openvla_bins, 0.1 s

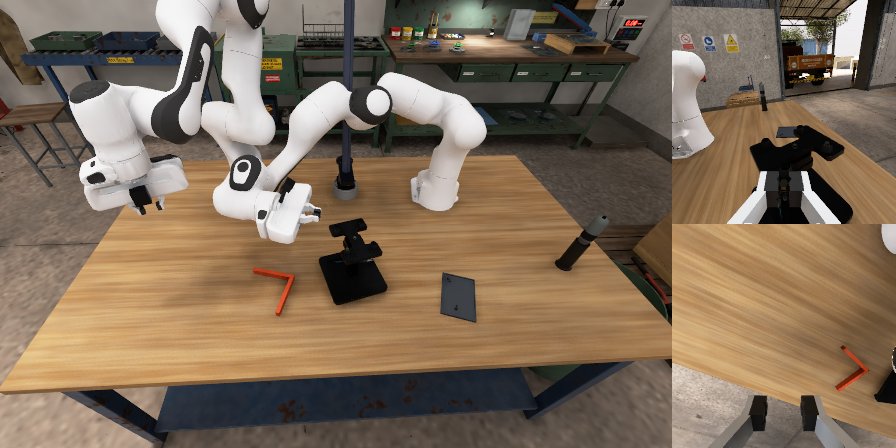R -456 -41 745, -3 73 69, 88 -31 36, 28. L -55 -26 818, 98 15 -13, -20 72 -66, 8. Camera 770, 1 -72 -69

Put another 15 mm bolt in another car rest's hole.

128 128 128 128 128 128 89 128 128 128 128 128 128 18
